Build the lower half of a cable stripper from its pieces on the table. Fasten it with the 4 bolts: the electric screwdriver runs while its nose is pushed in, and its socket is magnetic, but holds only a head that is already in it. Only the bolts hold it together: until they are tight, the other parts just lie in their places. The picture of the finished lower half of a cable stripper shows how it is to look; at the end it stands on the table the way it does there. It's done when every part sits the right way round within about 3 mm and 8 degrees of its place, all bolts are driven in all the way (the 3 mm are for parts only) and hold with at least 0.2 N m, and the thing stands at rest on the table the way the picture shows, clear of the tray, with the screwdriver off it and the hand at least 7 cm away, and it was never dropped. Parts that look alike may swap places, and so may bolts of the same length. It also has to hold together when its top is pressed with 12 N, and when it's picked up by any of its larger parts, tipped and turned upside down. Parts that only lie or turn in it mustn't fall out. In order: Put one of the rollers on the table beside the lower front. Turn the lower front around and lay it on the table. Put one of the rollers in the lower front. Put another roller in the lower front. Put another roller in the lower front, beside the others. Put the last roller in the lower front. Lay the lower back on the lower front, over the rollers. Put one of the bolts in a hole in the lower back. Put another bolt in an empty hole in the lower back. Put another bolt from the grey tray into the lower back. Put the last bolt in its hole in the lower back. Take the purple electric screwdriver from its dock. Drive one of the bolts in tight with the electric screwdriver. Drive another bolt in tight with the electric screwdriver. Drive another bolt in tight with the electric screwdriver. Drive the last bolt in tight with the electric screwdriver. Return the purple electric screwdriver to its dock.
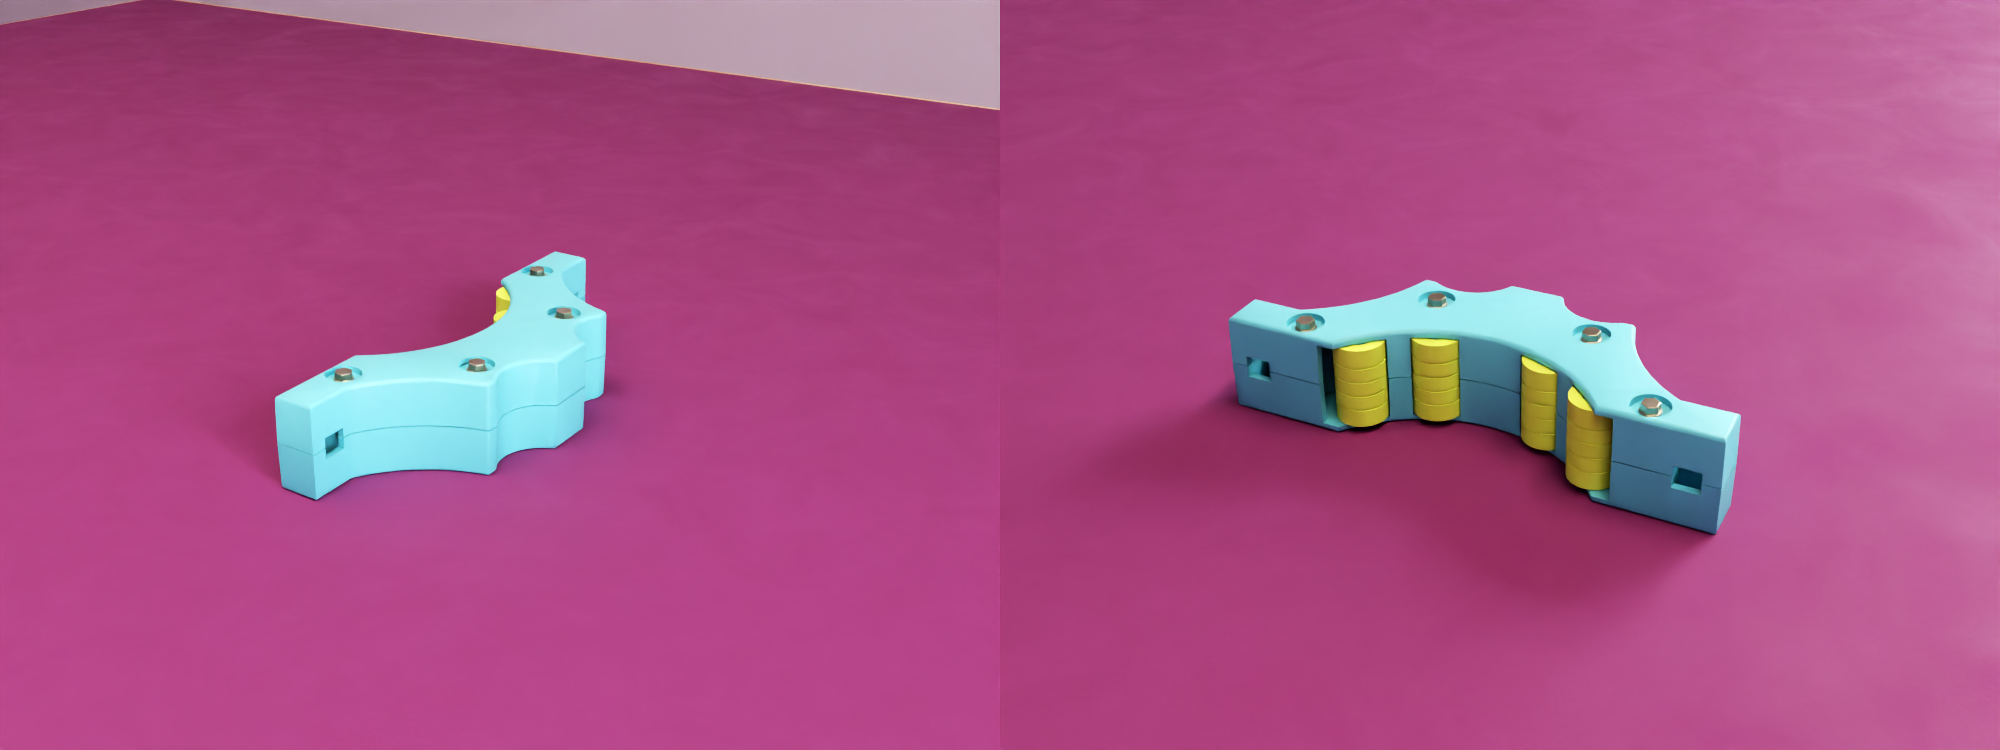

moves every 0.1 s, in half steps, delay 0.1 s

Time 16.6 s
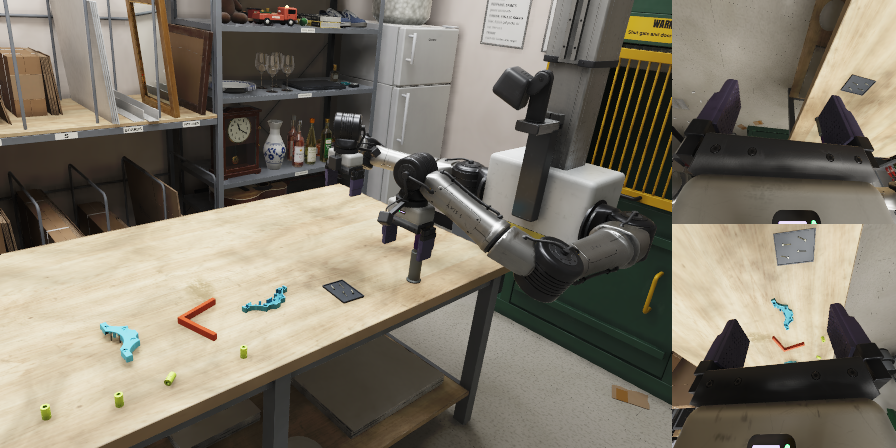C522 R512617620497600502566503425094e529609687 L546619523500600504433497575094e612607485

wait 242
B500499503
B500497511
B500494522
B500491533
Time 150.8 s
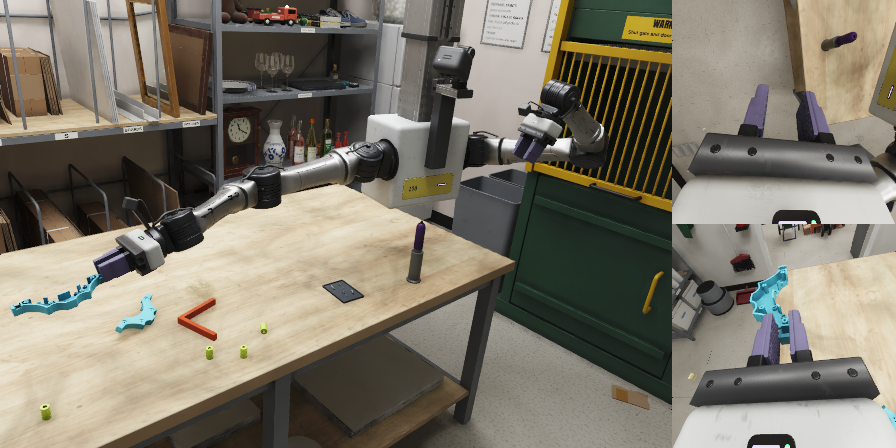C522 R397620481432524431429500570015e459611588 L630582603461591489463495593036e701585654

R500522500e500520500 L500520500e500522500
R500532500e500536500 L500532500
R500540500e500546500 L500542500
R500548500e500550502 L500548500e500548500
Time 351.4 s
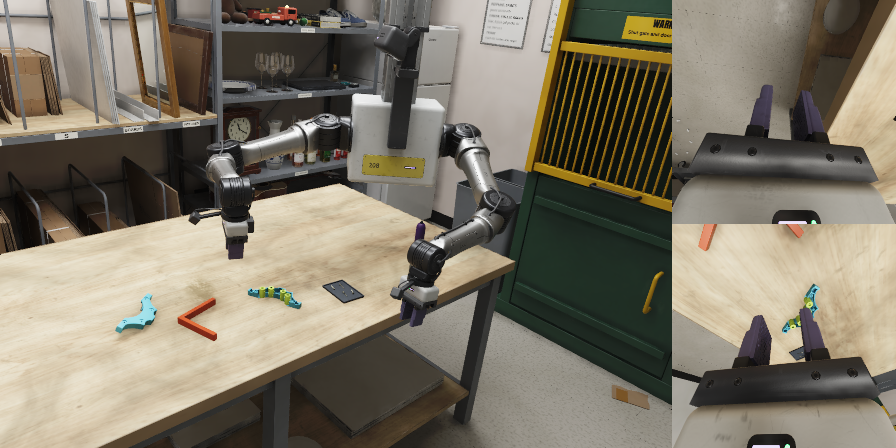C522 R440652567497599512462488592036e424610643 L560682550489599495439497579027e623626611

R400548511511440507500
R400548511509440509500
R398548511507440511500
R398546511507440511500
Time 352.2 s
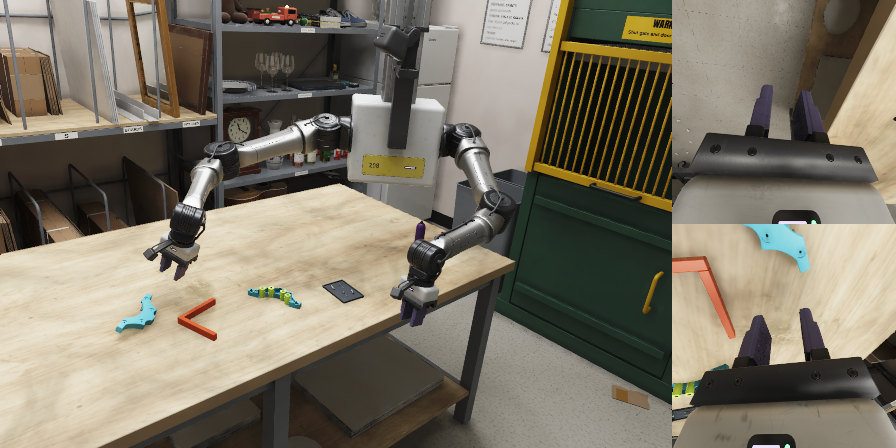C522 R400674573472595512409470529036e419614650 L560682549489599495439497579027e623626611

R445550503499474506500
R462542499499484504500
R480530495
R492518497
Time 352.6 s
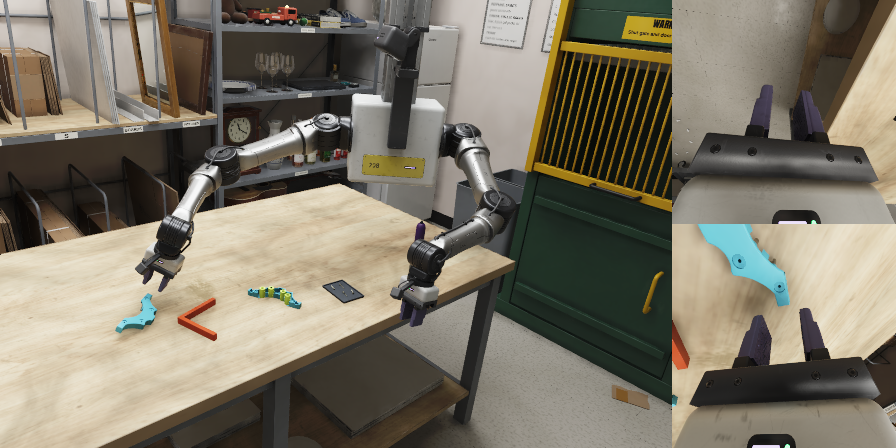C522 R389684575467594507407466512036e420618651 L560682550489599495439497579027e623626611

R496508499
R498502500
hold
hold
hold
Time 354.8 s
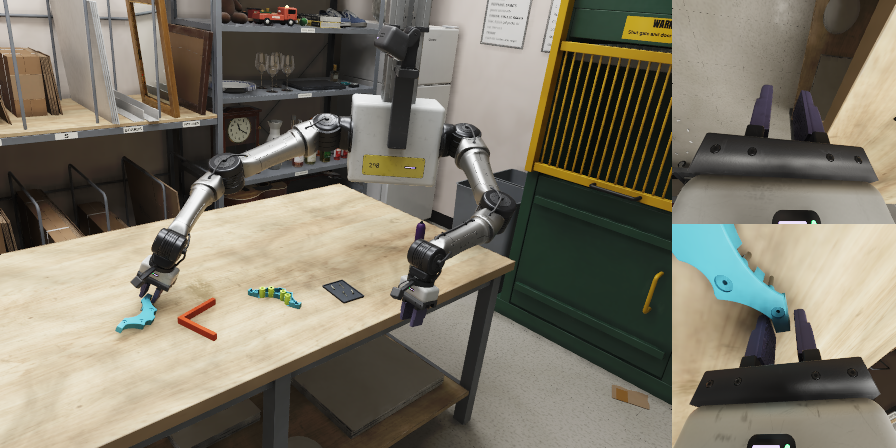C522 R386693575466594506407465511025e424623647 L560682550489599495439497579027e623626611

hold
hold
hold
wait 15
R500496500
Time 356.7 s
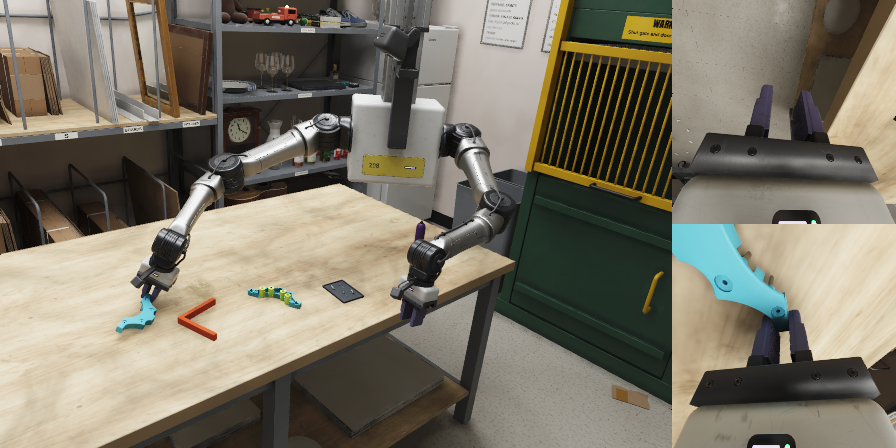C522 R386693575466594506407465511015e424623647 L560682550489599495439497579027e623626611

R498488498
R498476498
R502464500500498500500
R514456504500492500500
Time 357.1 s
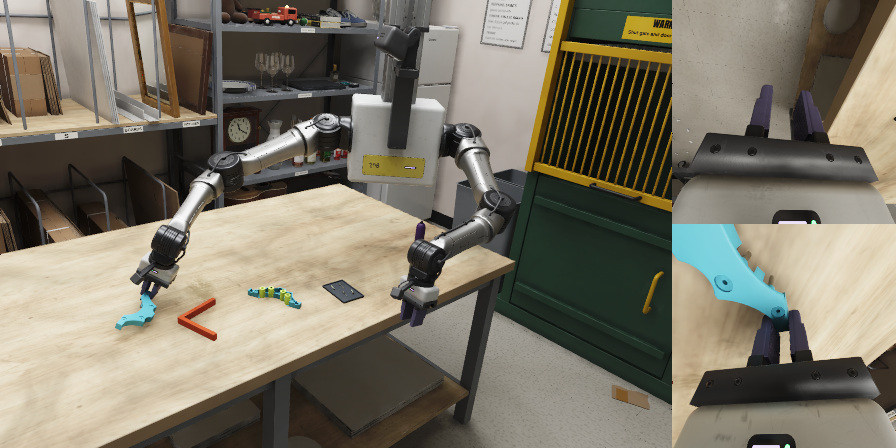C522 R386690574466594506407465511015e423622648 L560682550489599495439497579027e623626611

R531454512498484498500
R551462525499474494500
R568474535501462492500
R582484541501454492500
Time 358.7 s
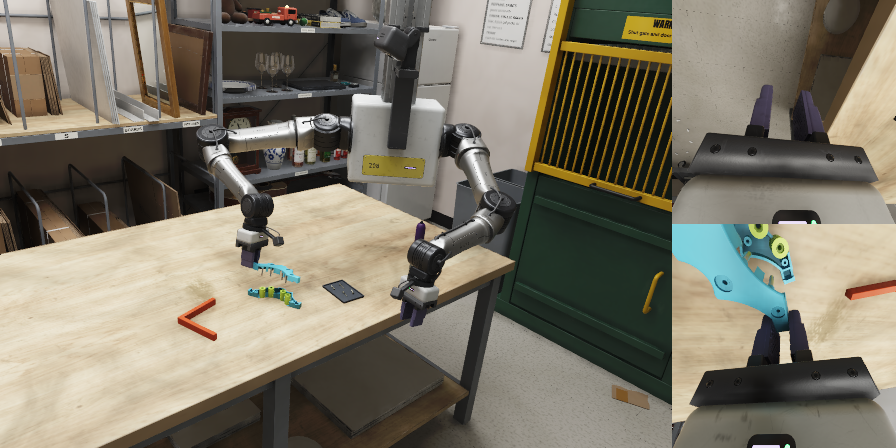C522 R453679610492599487459484410015e407608677 L560682550489599495439497579027e623626611

R517518512502490498500
R505514505
hold
hold
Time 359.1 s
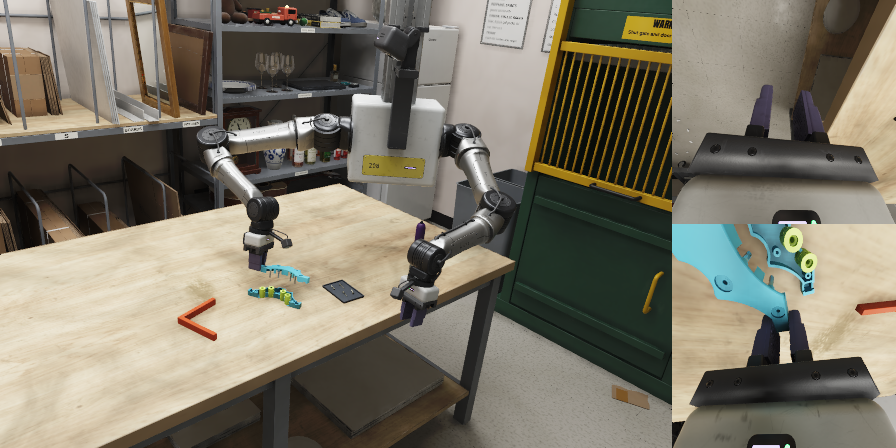C522 R456682612493599487465486408015e407610676 L560682550489599495439497579027e623626611

hold
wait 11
R498500498
R497500496
R493502489500500498500
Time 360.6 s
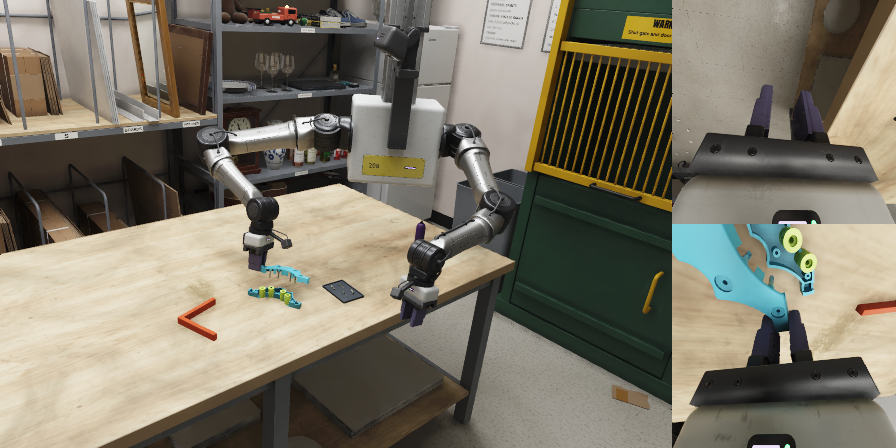C522 R456682612493599487465486408015e407610676 L560682550489599495439497579027e623626611

R491502477
R488502468
R486502466
R488504470
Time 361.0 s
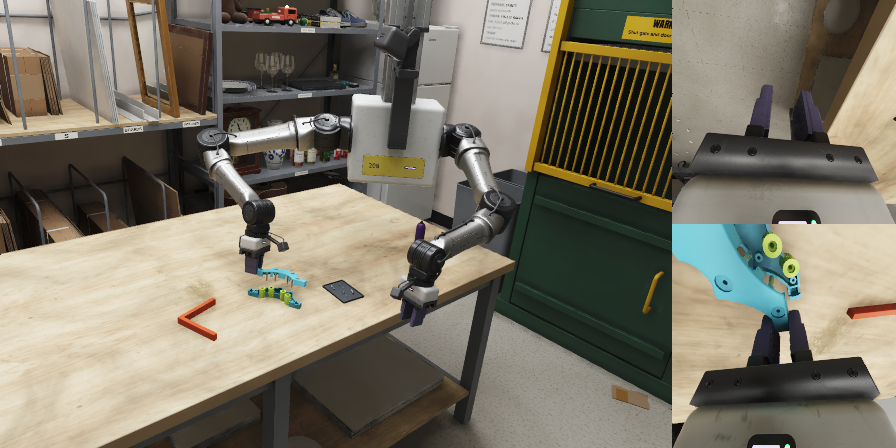C522 R453683607494599488464486408015e408611674 L560682550489599495439497579027e623626611

R491506479
R494506487
R497508494
R500508498
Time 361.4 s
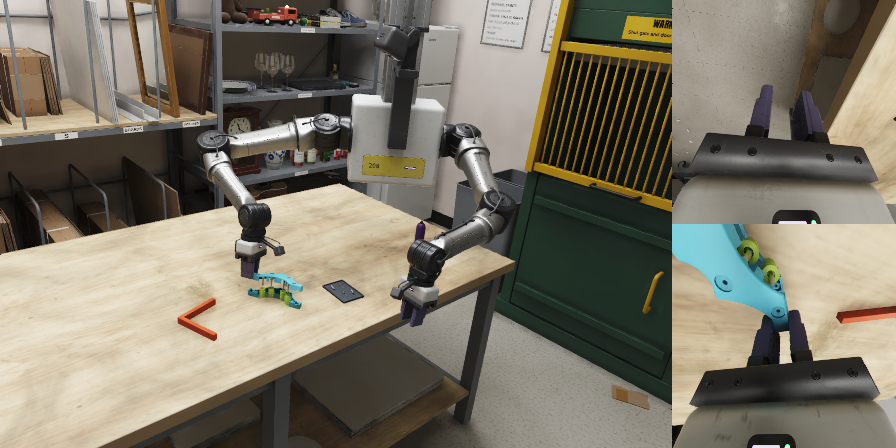C522 R452684602494599487464486408015e409612671 L560682550489599495439497579027e623626611

R500510500
R500510502
R500506502
R500504500
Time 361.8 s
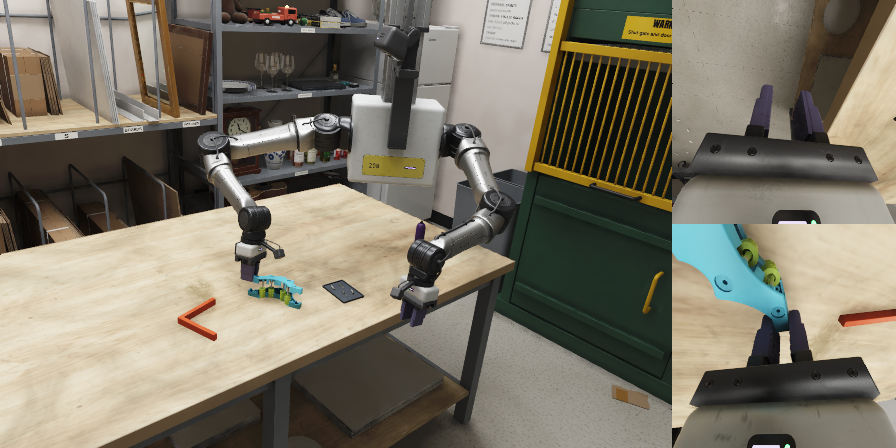C522 R452686602494599487464486408015e409613671 L560682550489599495439497579027e623626611

hold
hold
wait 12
R500500502
hold
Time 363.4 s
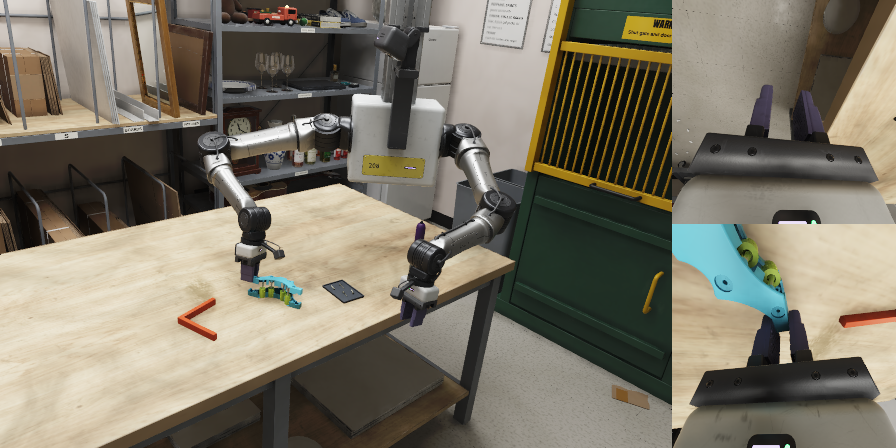C522 R452686602494599487464486408015e409613671 L560682550489599495439497579027e623626611

R500502502
R498502498
R498502498
R502502500
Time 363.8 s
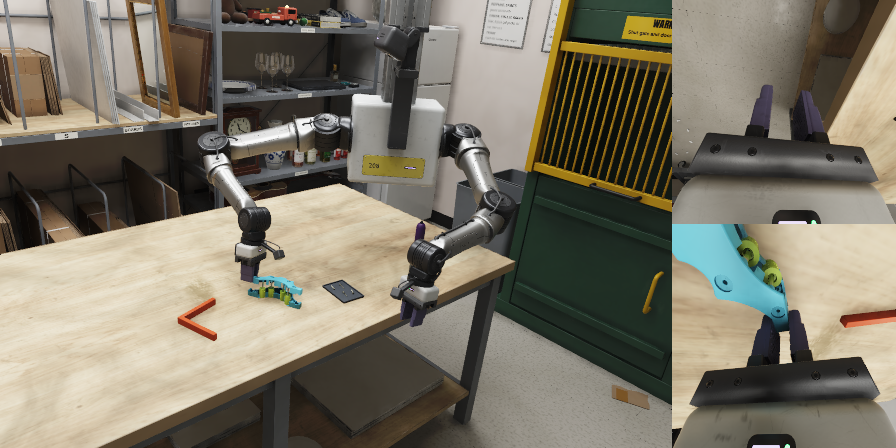C522 R451687603494599487464486408015e409613671 L560682550489599495439497579027e623626611

hold
R500502500
R498502500
R498502502
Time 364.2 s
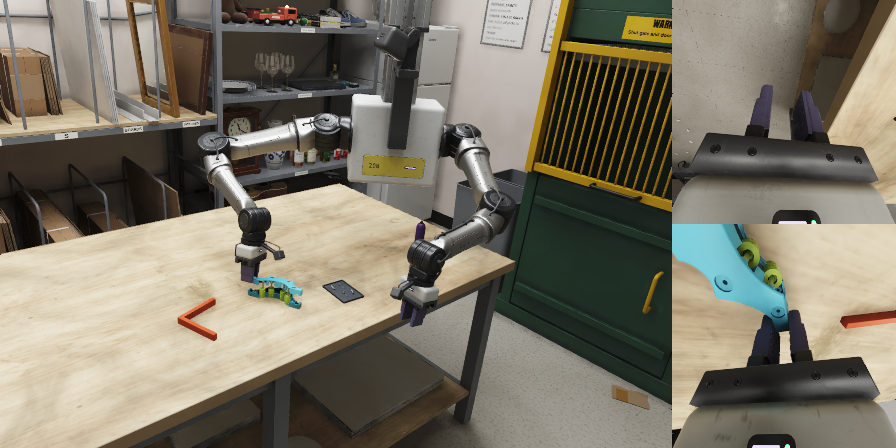C522 R452687603494599487464486408015e409613671 L560682550489599495439497579027e623626611

R500502502
R500502498
hold
R502502500
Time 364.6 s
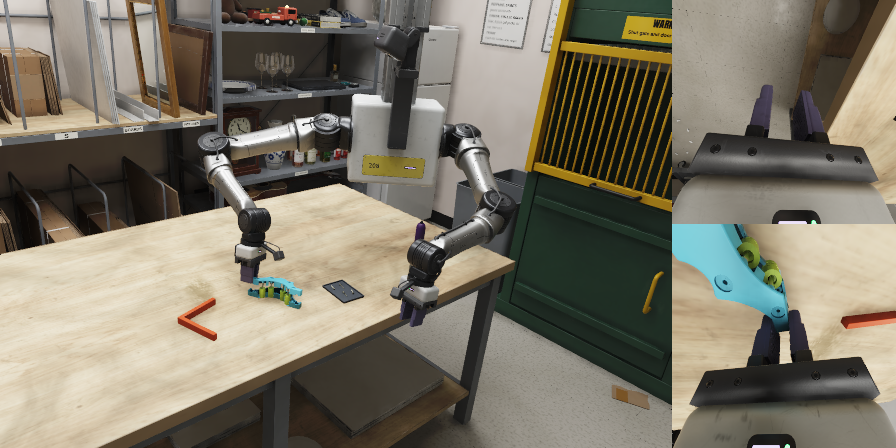C522 R451688603494599487464486408015e409613671 L560682550489599495439497579027e623626611

R500502502
R498502500
hold
R502502500
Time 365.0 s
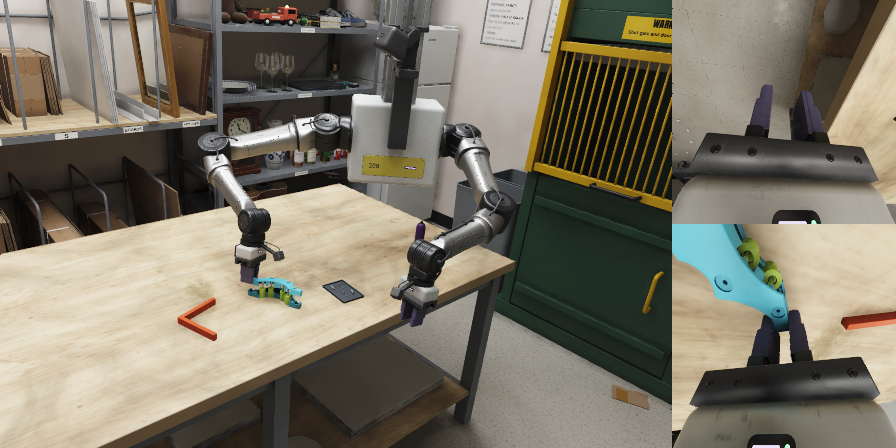C522 R451688603494599487464486408015e409613671 L560682550489599495439497579027e623626611

hold
R500500498
R498502498
R500502500
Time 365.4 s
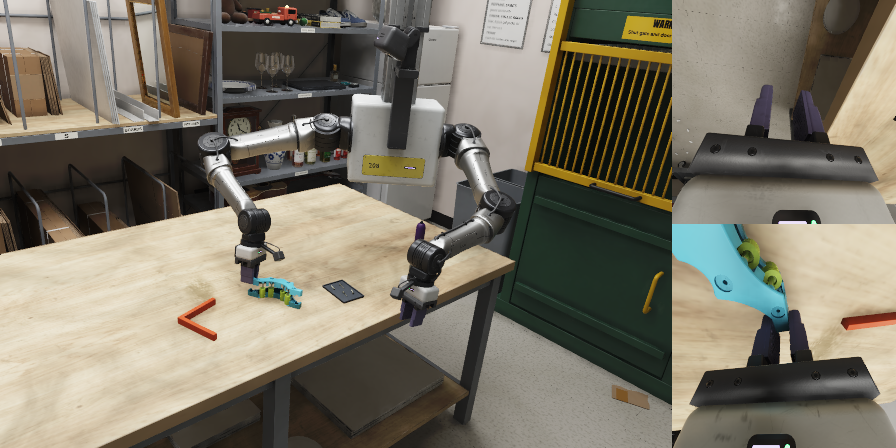C522 R452688602495599487464486408015e410613671 L560682550489599495439497579027e623626611

hold
hold
hold
hold
hold
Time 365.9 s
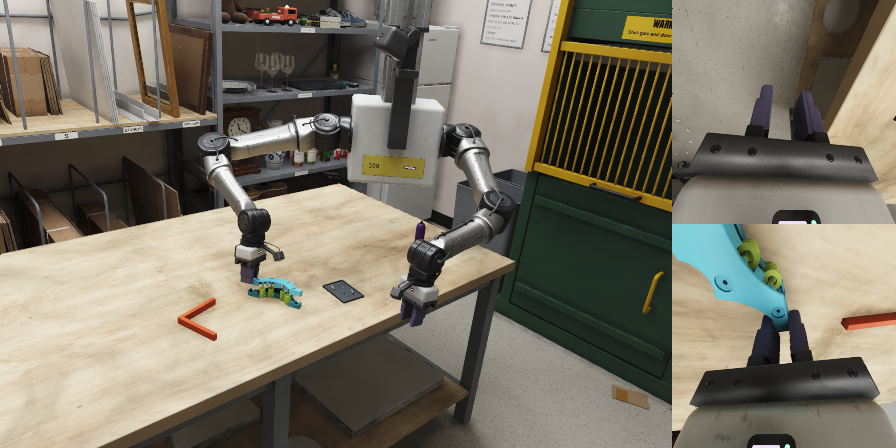C522 R452688603495599487464486408015e410613671 L560682550489599495439497579027e623626611

hold
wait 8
R500500500506500499500
R498502500515500496500
R499502496519500494500
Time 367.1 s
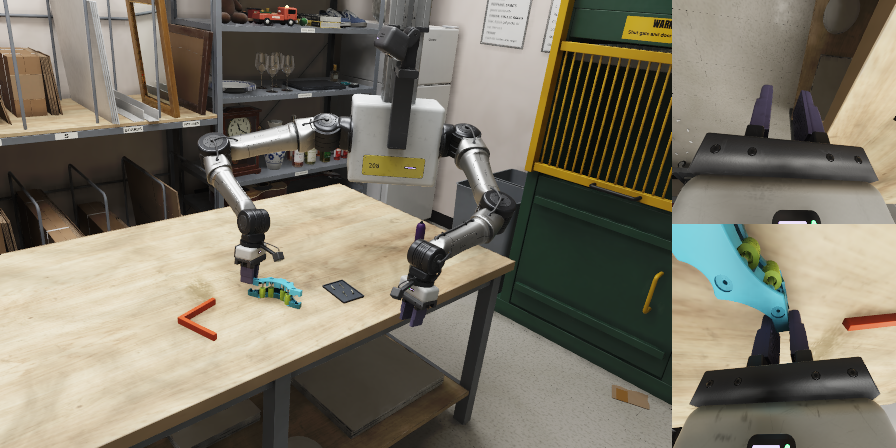C522 R451688603495599491464490407015e410613670 L560682550489599495439497579027e623626611

R499504494521500493500
R501506496515500494500
R500510498506500497500
R502512500
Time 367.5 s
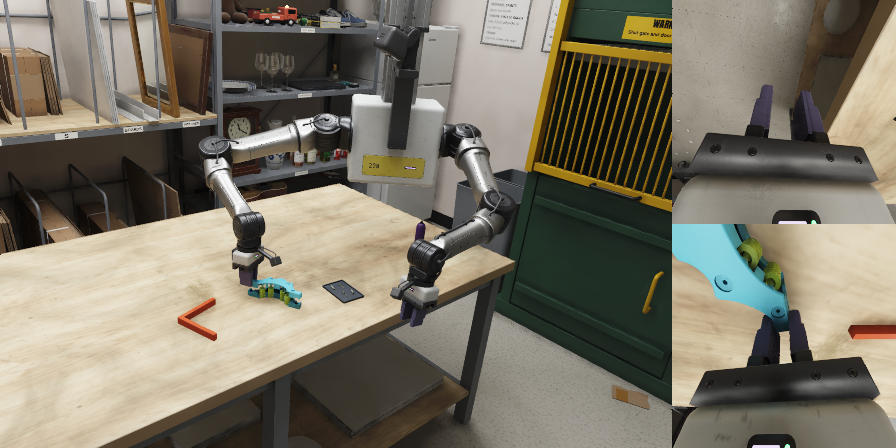C522 R451689601500600503464503407015e411615666 L560682549489599495439497579027e623626611

R502512502
R500510500
R500506500
R498504500
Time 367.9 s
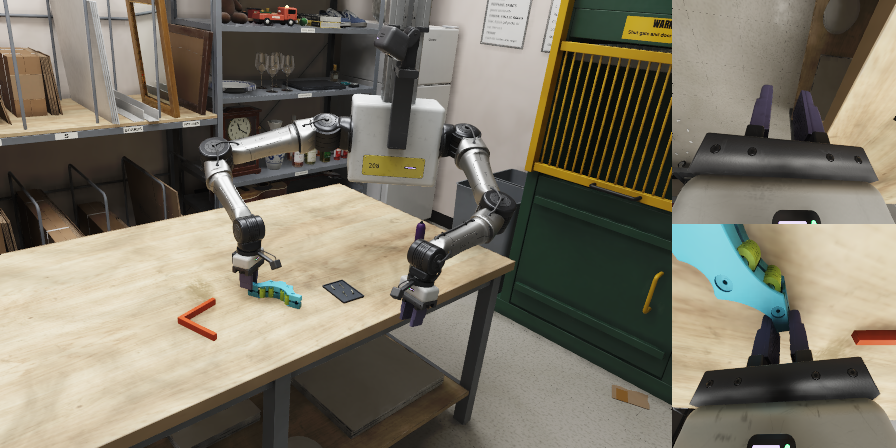C522 R451691602500600503464503407015e412616666 L560682550489599495439497579027e623626611

R498502498
R500502498
R500502500
R500504502
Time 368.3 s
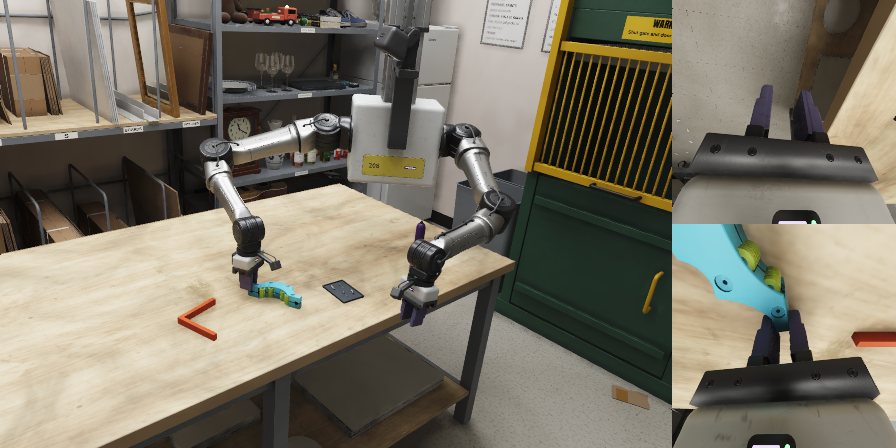C522 R451692601500600503464503407015e412616665 L560682550489599495439497579027e623626611

R500504500
hold
R500502500
hold
hold
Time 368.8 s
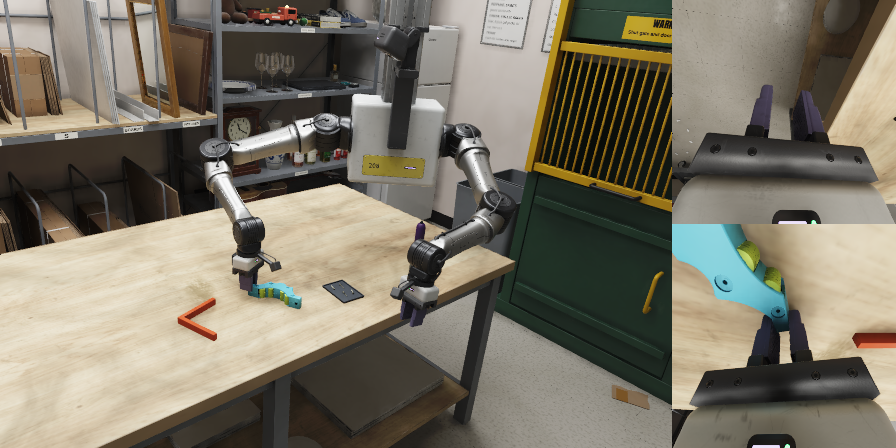C522 R451692602500600503464503407015e412617665 L560682550489599495439497579027e623626611

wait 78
R500502500500500500515
hold
hold
hold
hold
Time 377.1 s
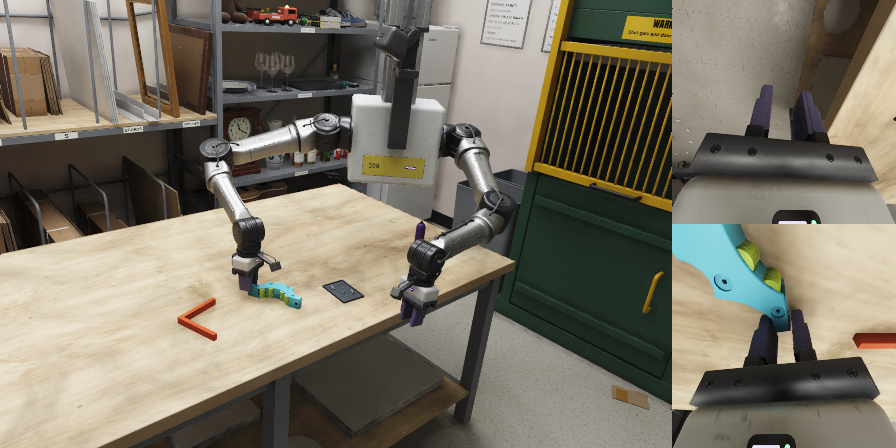C522 R451693602500600503464503407024e412617665 L560682550489599495439497579027e623626611

hold
R498494500
R498482502
R498468502
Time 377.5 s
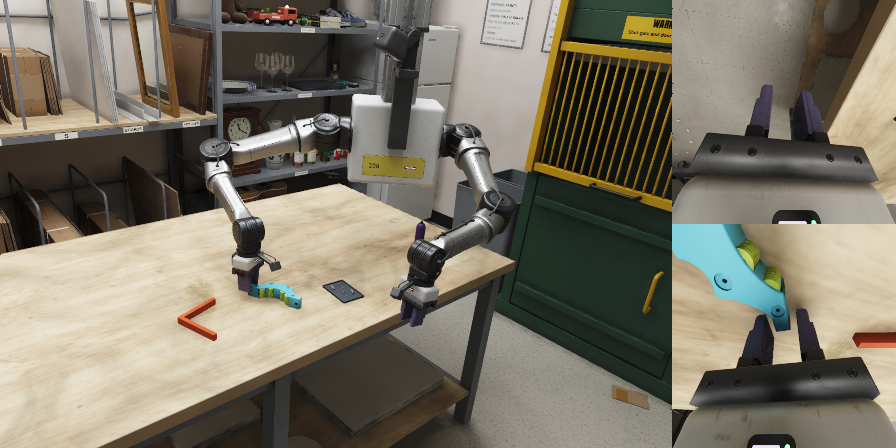C522 R451692602500600503464503407030e412617665 L560682550489599495439497579027e623626611

R498456500
R500456500
R502464500
R502476500
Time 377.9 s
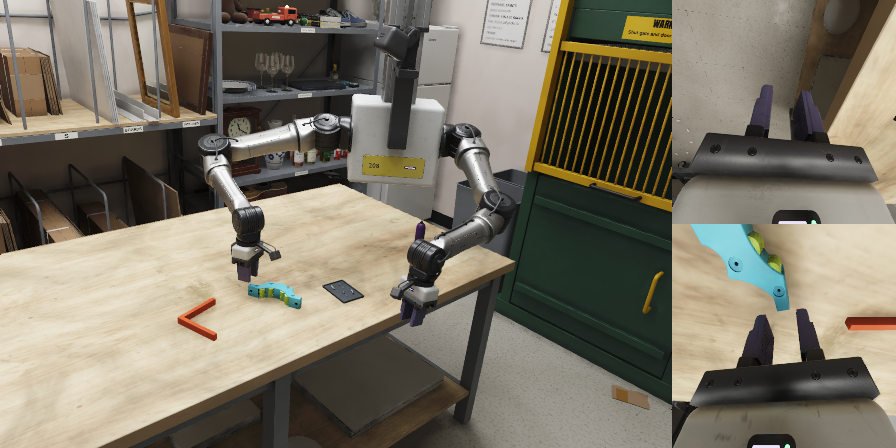C522 R451683602500600503464503407030e411613667 L560682549489599495439497579027e623626611

hold
hold
hold
hold
B500500498
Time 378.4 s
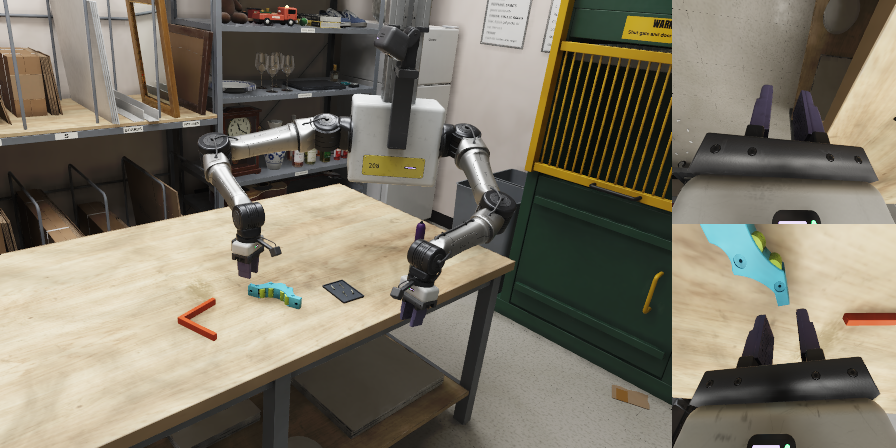C522 R451681602500600503464503407030e410613668 L560682550489599495439497579027e623626611

B498498488
B494495472
B491493455
B489490443
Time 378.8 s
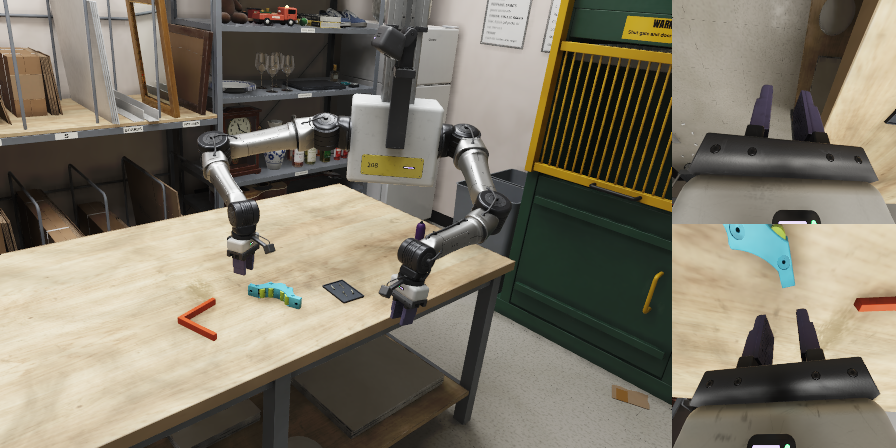C522 R445681609500600503459503409030e408613675 L550682550489599495443497582027e618626609

B489488436
B489488434
B490489438
B492489446
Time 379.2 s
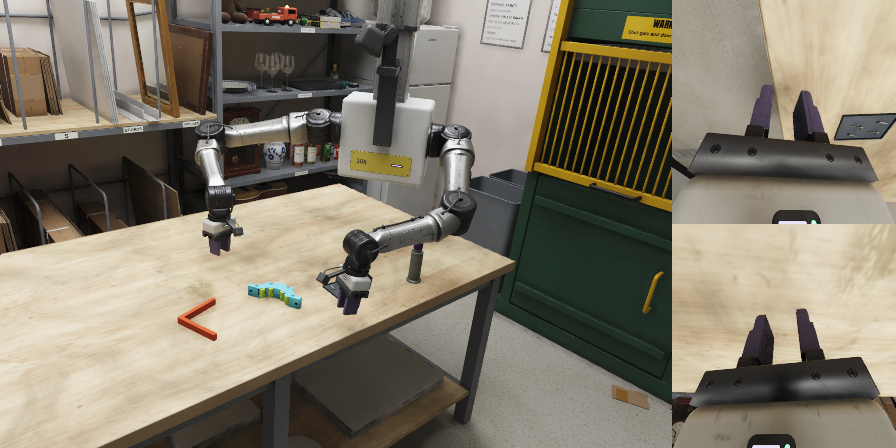C522 R422681638501600503442503418030e399613708 L514682560488599498460497592027e594626605

B494491459
B497495476
hold
hold
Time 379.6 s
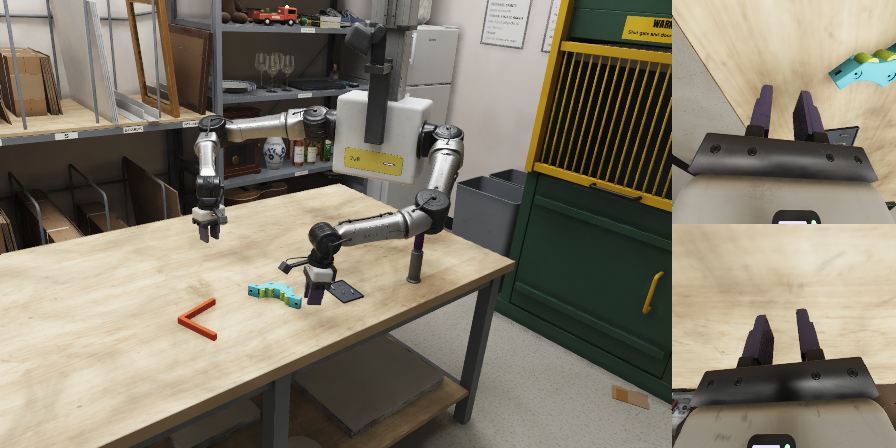C522 R411681656501600503434503425030e397612731 L495683569488599499470497595027e576626604

hold
hold
hold
hold
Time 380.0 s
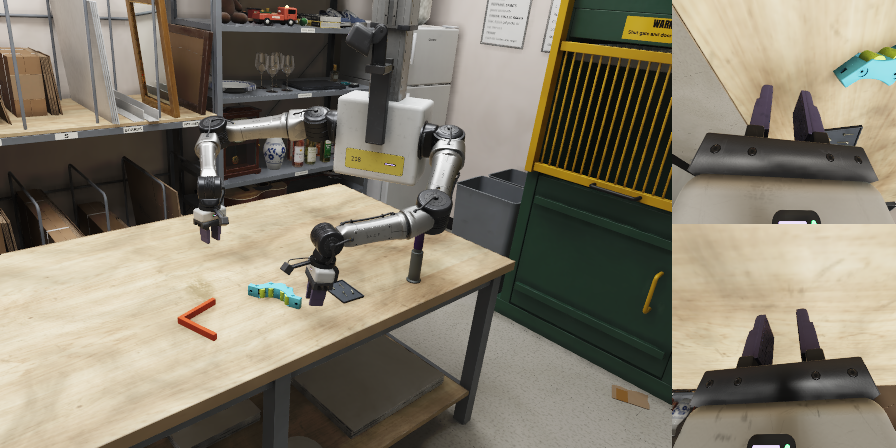C522 R412681654501600503434503425030e397613730 L496682568488599499470497595027e576626603

hold
hold
hold
hold
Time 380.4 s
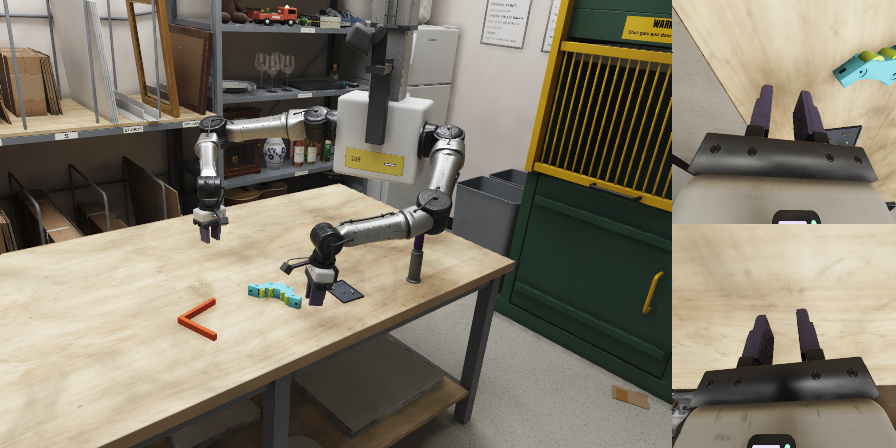C522 R412681654501600503434503425030e397613730 L496682568488599499470497595027e576626604

L500500502500500500523
L505500509500508498500
L514502520501518496500
L523502539503532494500
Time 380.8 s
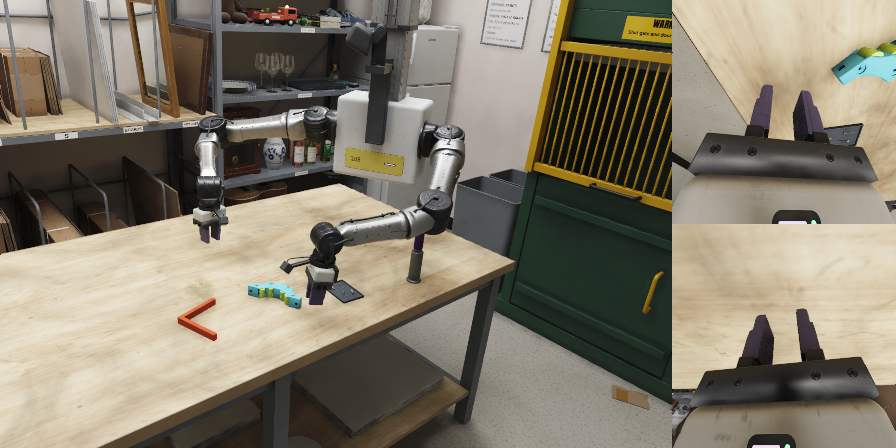C522 R412681654501600503434503425030e397613730 L497682569489599500474497596031e577626603

L533502555503546490500
L539502572502560488500
L542504584500568486500
L543506590498572484500e537492493
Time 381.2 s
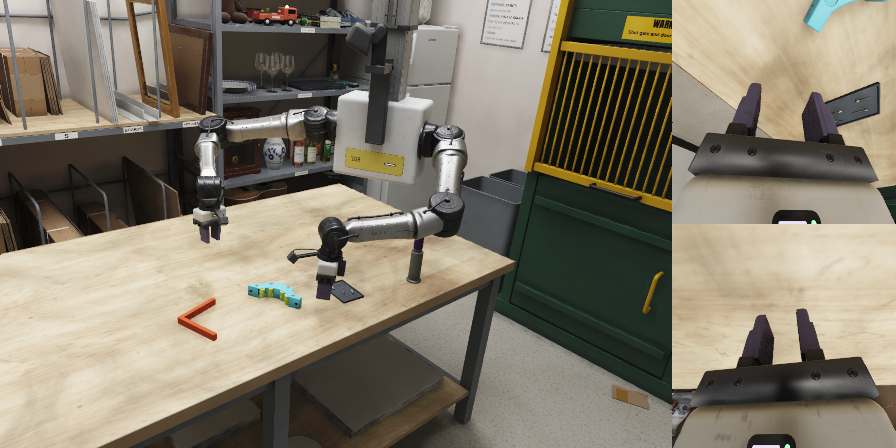C522 R412681654501600503434503425030e397613730 L505683583497600503511497599050e585627602

L539504592496574485500
L539500588496576485500
L540500582494574487500
L535510573491566489500
